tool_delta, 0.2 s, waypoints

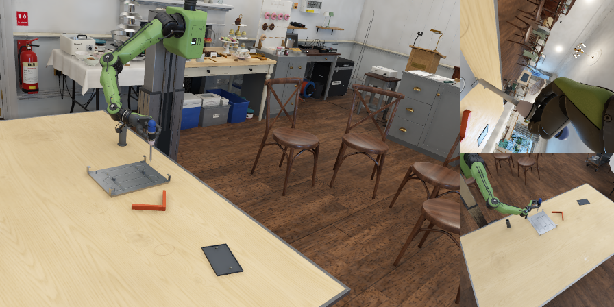R -243 696 1654, 46 20 -87, 89 -9 45, 25, tips 16 28 124, 23 69 125, 7 69 124, -10 43 56. Base. Camera 1657, 6 40 91, 99 -15 0

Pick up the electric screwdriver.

R500501499500500500485t501525491i499487496m499487496r500500500 B534501528
